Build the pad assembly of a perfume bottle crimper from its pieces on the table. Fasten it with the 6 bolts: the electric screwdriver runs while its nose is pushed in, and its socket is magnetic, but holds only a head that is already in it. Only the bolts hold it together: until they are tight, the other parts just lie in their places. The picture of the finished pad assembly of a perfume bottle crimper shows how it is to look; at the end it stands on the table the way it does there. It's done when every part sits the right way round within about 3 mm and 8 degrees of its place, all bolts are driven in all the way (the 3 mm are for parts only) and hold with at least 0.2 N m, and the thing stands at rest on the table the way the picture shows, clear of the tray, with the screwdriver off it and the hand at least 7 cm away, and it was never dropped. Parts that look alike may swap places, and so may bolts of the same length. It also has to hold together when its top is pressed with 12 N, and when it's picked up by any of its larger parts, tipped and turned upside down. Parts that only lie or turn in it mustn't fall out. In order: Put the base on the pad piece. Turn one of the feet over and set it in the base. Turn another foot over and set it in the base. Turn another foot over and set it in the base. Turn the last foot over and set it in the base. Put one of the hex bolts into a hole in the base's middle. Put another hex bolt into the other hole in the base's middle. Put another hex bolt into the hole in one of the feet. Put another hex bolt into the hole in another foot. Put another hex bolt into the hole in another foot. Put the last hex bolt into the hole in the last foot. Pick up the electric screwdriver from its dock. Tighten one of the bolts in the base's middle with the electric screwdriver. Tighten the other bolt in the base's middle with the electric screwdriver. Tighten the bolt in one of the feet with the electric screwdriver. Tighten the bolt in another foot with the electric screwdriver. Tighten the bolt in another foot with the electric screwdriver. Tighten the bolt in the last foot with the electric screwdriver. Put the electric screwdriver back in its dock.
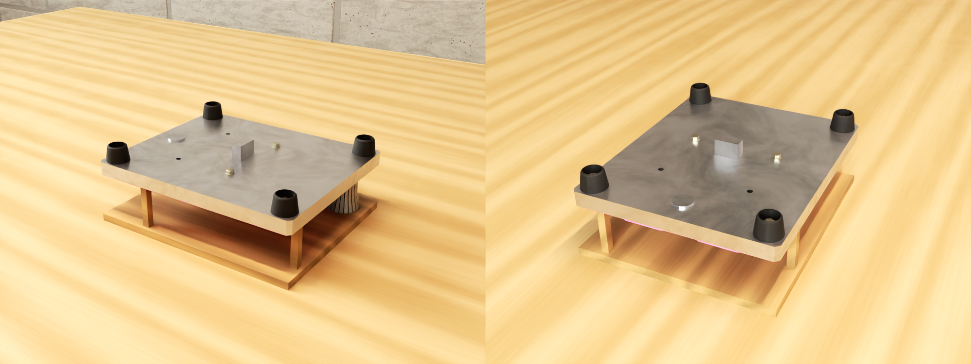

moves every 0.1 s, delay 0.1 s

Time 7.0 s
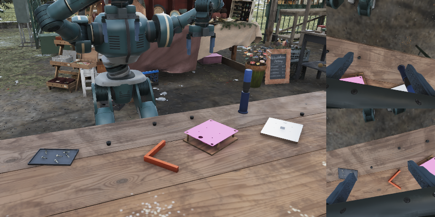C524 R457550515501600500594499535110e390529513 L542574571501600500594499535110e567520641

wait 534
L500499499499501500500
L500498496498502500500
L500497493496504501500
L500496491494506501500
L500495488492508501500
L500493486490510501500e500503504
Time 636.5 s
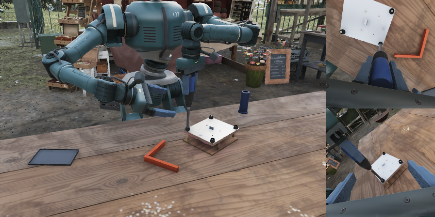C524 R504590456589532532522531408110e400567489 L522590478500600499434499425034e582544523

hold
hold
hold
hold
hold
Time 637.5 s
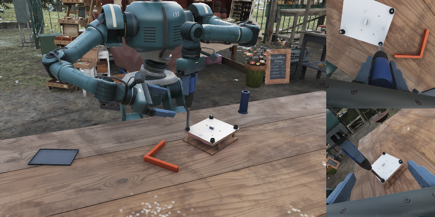C524 R504590456589532532522531408110e400567489 L522591478500600499434499425034e582544523

hold
hold
L500504500
hold
L500503500
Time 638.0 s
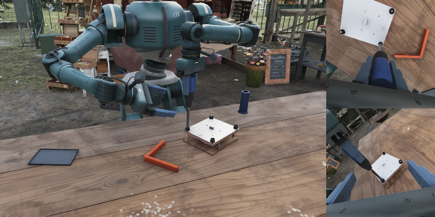C524 R504590456589532532522531408110e400567489 L522591478500600499434499425034e582544523

hold
L500503500
L500504500
hold
hold
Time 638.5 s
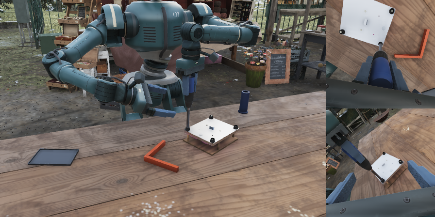C524 R504590456589532532522531408110e400567489 L522591478500600499434499425034e582544523

hold
hold
hold
hold
L500504500
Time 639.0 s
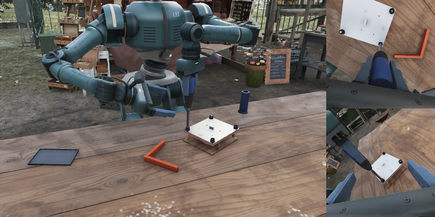C524 R504590456589532532522531408110e400567489 L522591478500600499434499425034e582545523

hold
hold
hold
hold
hold
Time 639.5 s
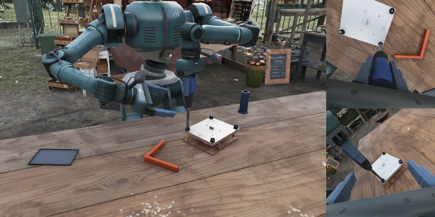C524 R504590456589532532522531408110e400567489 L522591478500600499434499425034e582545523

hold
L500504500
hold
hold
hold
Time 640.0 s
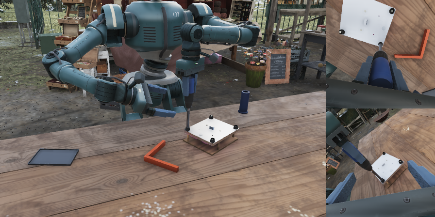C524 R504590456589532532522531408110e400567489 L522592478500600499434499425034e582545523

hold
hold
hold
hold
hold
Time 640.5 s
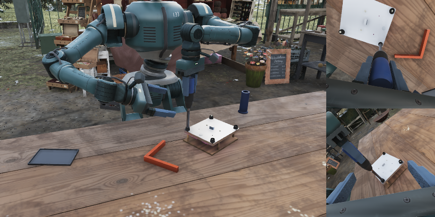C524 R504590456589532532522531408110e400567489 L522592478500600499434499425034e582545523

hold
L500504500500499500500
L500502500500497500500
L500500500500497500500
L500498500
L500497500500499500500
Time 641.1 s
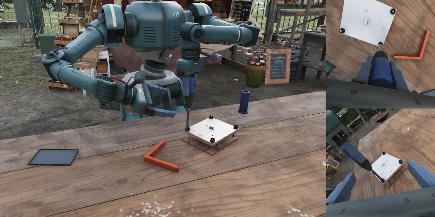C524 R504590456589532532522531408110e400567489 L522591478500600499436499423034e582545523

L500494500
L500491500
hold
L500497500
L500499500
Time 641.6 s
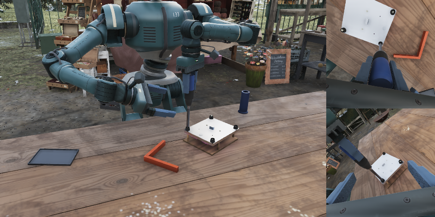C524 R504590456589532532522531408110e400567489 L522589478500600499437499422034e582543523

hold
hold
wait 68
L502493502500502500500
L505487504500504501500
L514489513500504501500
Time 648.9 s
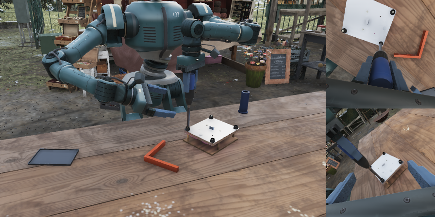C524 R504590455589532532522531408110e400567489 L523587479500600499435499424034e582543523

L524495523
L533499531
L536499534
L535499534
L532499531
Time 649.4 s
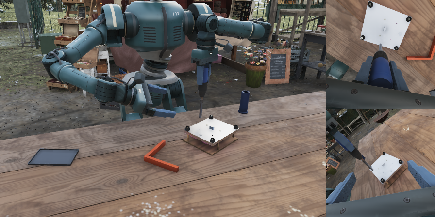C524 R504590456589532532522531408110e400567489 L538585493499600499433498426034e597543534

L526498525
L521498520500500499500
L513501513
L507505507
L503506503
